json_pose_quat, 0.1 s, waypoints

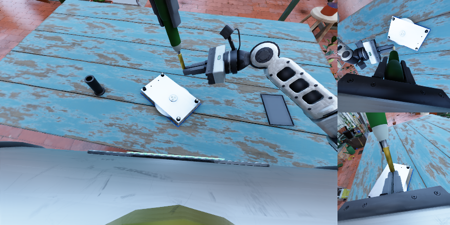R 423 -37 913, 15 87 -46, 99 -17 0, 3. L 434 27 1063, -5 -34 -94, 57 76 -31, 34. Base. Head 4 64. Camera 102 4 1235, 44 3 -90, 7 -100 0
{"right": {"position": [0.423, -0.037, 0.913], "rotation": [0.333, -0.655, -0.550, -0.397], "gripper": 0.003}, "left": {"position": [0.434, 0.027, 1.063], "rotation": [0.030, 0.296, 0.939, -0.174], "gripper": 0.034}, "base": [0.000, 0.000, 0.000], "head": [0.070, 1.118]}

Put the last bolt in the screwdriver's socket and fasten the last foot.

{"right": {"position": [0.423, -0.037, 0.914], "rotation": [0.335, -0.655, -0.548, -0.398], "gripper": 0.000}, "left": {"position": [0.434, 0.028, 1.063], "rotation": [0.030, 0.298, 0.938, -0.175], "gripper": 0.000}}
